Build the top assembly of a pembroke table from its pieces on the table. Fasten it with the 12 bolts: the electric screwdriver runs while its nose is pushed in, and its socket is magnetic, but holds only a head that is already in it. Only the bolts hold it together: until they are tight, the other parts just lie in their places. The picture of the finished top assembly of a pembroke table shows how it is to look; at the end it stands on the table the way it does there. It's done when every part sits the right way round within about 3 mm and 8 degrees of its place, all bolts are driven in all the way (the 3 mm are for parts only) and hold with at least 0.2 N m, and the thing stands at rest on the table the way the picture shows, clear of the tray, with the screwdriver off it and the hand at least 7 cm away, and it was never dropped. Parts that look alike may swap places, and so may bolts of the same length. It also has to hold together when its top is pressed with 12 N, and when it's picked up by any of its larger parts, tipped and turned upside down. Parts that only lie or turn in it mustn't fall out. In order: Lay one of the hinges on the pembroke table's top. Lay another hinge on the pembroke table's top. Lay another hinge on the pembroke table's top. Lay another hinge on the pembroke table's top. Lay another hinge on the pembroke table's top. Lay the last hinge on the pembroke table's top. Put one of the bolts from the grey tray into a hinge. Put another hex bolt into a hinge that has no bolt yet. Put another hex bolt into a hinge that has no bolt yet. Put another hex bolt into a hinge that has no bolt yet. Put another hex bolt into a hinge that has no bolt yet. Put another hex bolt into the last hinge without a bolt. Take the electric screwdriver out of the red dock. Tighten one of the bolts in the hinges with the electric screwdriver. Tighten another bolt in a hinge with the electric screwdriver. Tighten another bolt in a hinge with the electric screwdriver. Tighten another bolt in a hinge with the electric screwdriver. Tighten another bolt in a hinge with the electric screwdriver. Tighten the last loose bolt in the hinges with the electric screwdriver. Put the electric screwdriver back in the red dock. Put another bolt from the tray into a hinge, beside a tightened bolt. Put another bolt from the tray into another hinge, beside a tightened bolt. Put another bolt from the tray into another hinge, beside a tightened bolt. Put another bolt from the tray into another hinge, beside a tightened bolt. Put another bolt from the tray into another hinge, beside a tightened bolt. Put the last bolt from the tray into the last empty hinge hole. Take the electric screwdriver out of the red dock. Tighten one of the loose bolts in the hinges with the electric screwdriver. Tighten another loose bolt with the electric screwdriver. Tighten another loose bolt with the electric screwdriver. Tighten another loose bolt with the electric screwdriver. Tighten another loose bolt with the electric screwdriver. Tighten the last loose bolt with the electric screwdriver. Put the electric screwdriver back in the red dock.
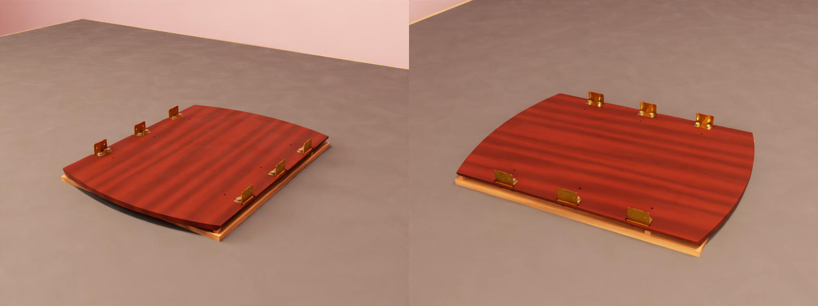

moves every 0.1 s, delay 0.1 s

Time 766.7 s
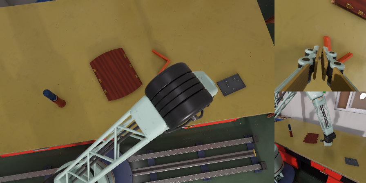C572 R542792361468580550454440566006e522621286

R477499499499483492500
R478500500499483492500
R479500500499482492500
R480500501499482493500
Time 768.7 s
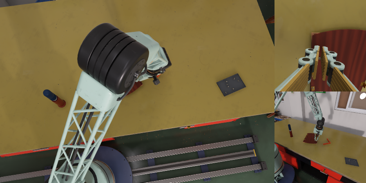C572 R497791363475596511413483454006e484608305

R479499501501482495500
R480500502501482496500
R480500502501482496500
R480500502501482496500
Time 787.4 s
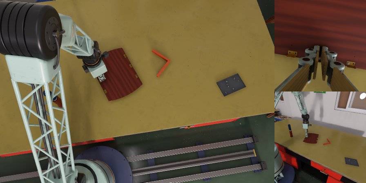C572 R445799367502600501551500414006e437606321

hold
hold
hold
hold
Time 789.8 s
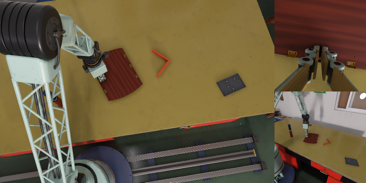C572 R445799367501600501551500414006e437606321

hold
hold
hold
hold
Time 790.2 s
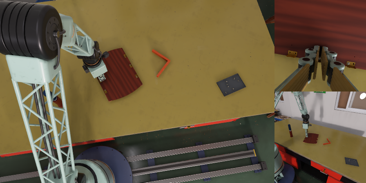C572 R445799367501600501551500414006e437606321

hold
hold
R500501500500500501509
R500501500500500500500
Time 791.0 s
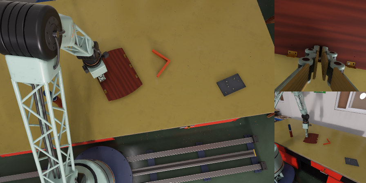C572 R445799367501600501551500414007e437606321

R500500500500500500514
R500500500500500500504
hold
hold
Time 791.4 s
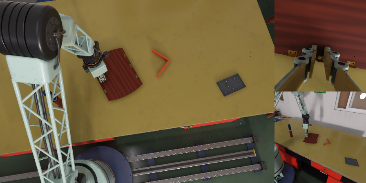C572 R444799367501600501551500414011e438606321

hold
hold
hold
R500499500
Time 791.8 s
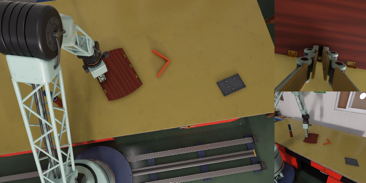C572 R445799367501600501551500414011e438606321

R500497500
R500495500
R500495500
hold
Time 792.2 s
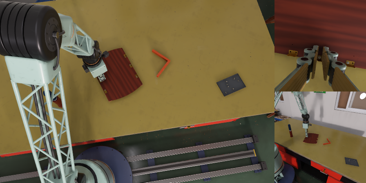C572 R445798367501600501551500414011e437605320

hold
hold
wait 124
R501498500
R503496501
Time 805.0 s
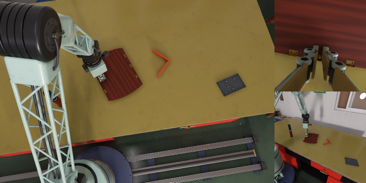C572 R445797367501600501551500414011e437605319

R507492502
R510489503501501499500
R519489501501501497500
R530492499501502494500
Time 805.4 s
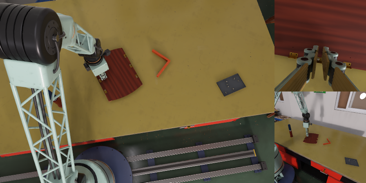C572 R449793368503600502550500413011e439602316

R541496497502503491500
R546496496503503490500
R549496496503504489500
R551495497503504488500
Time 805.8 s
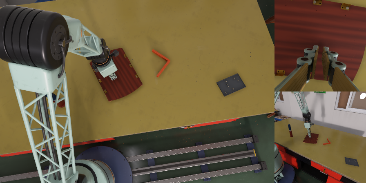C572 R468791367513599505546498411011e445601313

R552495498503504487500
R551495498503504487500
R550497498502504487500
R551497497502504486500
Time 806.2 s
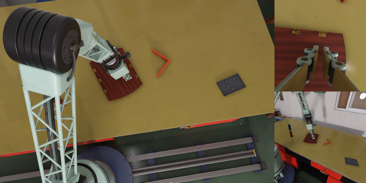C572 R486790365526596507541496409011e450601312

R552498497503504486500
R554498497503504486500
R555500497503504486500
R555501498503504486500
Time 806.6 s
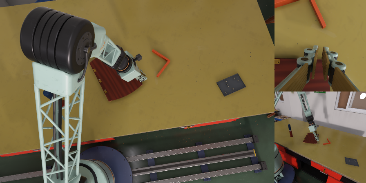C572 R508790364541591509535493407011e457604313

R554501498504504486500
R554501498504504486500
R555500497503504486500
R555500497503504486500
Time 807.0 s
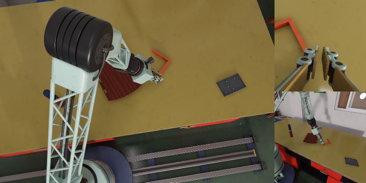C572 R531790362555583510529492405011e466609316

R555500497503504486500
R555501497504504486500
R554502497504504486500
R555503497504504486500
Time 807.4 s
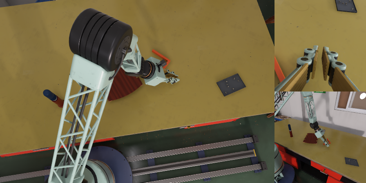C572 R557791360570571509521492403011e480618321

R554503498503503486500
R554503497503504486500
R553504497504504487500
R553505497504504487500
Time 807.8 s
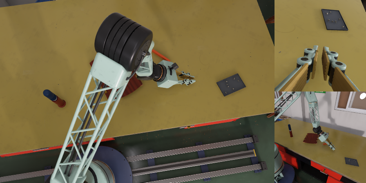C572 R577792359580560508515493401011e490626325

R553505496503503486500
R553505497503503486500
R554505497504503487500
R553505497504504487500
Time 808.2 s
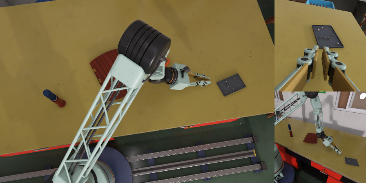C572 R599794358589546506509495401011e503639328

R552506497503503487500
R547507497503503488500
R539509497503502490500
R525510499502501493500
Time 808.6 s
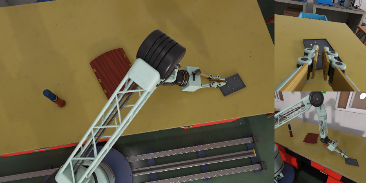C572 R620796356595532502503499400011e517654329

R513510499501500495500
R504507501
R501505501
hold
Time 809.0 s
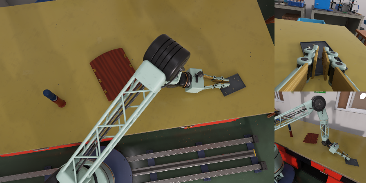C572 R625800356596527502502500400011e522663331

R500501500
hold
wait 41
R499501500
R499502500500498500500
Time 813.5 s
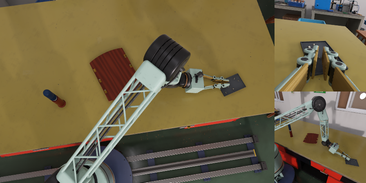C572 R625800356596527502503500400011e523664331

R500503501
R501504500
R500505500
R500504499
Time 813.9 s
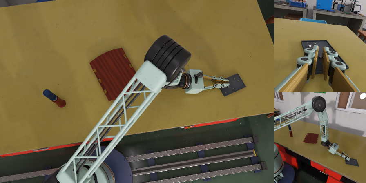C572 R625801357596527504504500400011e523664331

R501502500
R503500500
R505500500
R505500500
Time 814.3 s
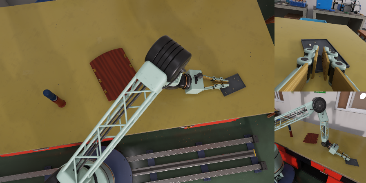C572 R626802357596527504504500400011e524665331

R504500500
R503499501
R502500501
R501500500
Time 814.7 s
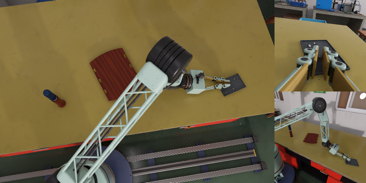C572 R627802357596527504504500400011e525666330

R501500500
hold
hold
hold
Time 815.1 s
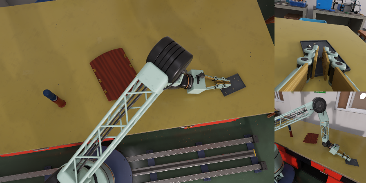C572 R628802357596527504504500400011e525666330

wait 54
R500500500500500500489
hold
hold
hold
hold
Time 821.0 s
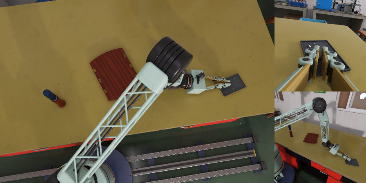C572 R628802357596527504504500400006e525666330

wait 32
R500499500
R500496500
R499493500
R497490500500500501500
R490490501499500502500
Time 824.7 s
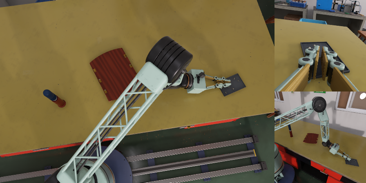C572 R628800357596527504504500400006e524664330

R478492503499499505500
R466494505498498507500
R456494506497498509500
R449494507497498510500
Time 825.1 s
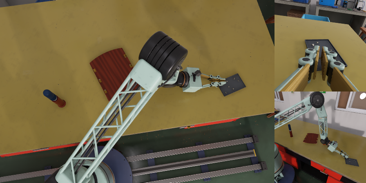C572 R614797359594535507508498400006e516653330

R446493506497498511500
R446494507497497511500
R446495508496497512500
R446496509496498512500
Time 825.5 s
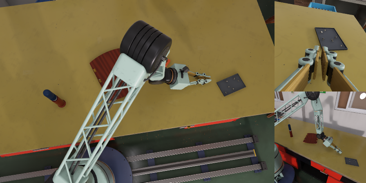C572 R595794361589546509512496401006e505643330

R446496508496498512500
R446495508497497512500
R447495507497497512500
R448495508497497512500
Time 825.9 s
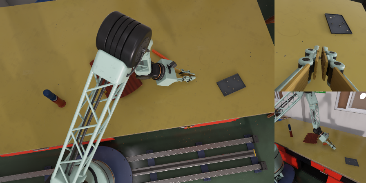C572 R572792365581558511517494402006e490631329

R448497508496497512500
R447498508496497513500
R446499508496497513500
R445498508497497512500
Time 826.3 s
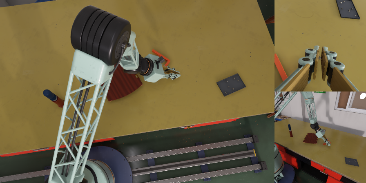C572 R550791368571570511523492403006e476620326

R445499508497497512500
R445499508497497513500
R446500508496497513500
R446499509497496513500
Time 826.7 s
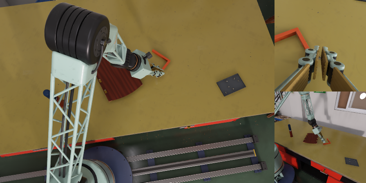C572 R528790371559580511528492404006e464613323

R445498509497496513500
R445498508497497513500
R445500509496497513500
R446502509496496513500
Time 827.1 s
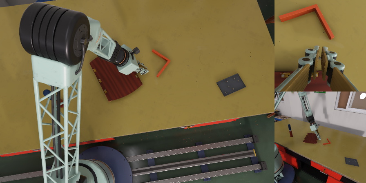C572 R505789374546588510534492406006e453608319

R445501508497496513500
R444501508498497513500
R444501508497497513500
R445502508496496513500
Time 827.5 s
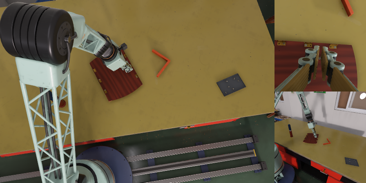C572 R482789378533594508539494408006e445605318

R445503509497496513500
R445503509497497514500
R445503509497497514500
R446503509497496513500
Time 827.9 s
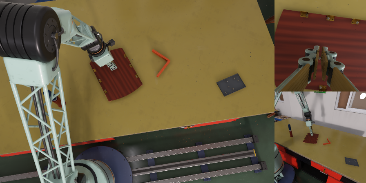C572 R460790382519598504544496410006e437605319

R448504508497496513500
R455505506498497511500
R468508504499498509500
R481510503500499507500
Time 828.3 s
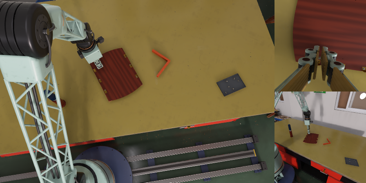C572 R440791384506600501549498413006e431606321

R490513501
R495512499
R498509499
R499505500500500500500
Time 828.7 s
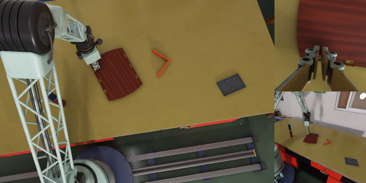C572 R436796384501600501549500413006e431609325

hold
hold
hold
hold
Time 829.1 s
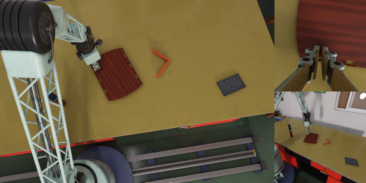C572 R436797385501600501549500413006e431610326

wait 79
R500500499
R500501498
R499502498
hold
hold
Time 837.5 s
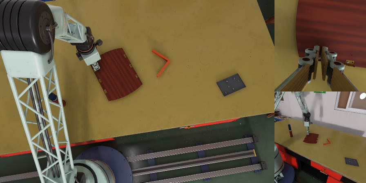C572 R436797384501600501549500413006e431610326

hold
hold
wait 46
R500500500500501500500
R500501500500503500500
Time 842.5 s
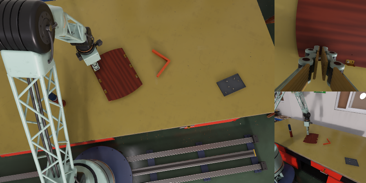C572 R436798384501600501549500413006e431610326

hold
R500502500
R500503500
R500504500
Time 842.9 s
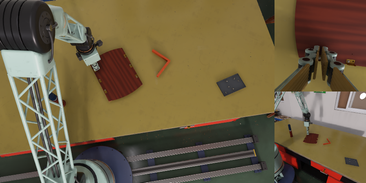C572 R436798384501600501547500412006e431610326

R500503500
R500502500
hold
hold
hold
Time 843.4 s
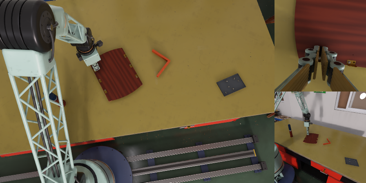C572 R436799384501600501547500412006e431611327

hold
hold
hold
hold
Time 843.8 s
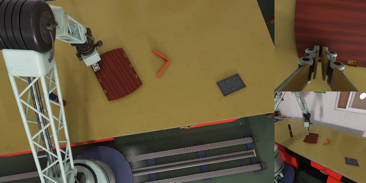C572 R436799384501600501547500412006e431611327

hold
hold
hold
hold
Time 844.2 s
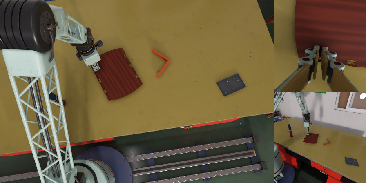C572 R436799384501600501547500412006e431611327

hold
hold
hold
hold
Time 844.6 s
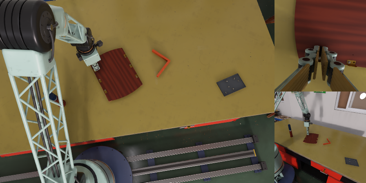C572 R436799384501600501547500412006e431611327

hold
hold
hold
hold
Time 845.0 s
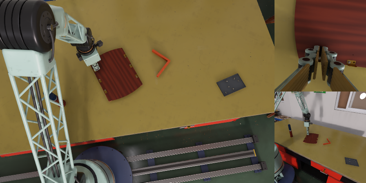C572 R436799384501600501547500412006e431611327

hold
hold
hold
hold
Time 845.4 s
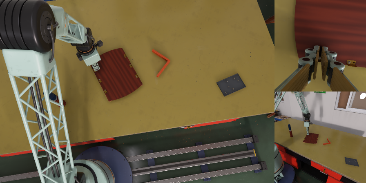C572 R436799384501600501547500412006e431611327

hold
hold
hold
hold
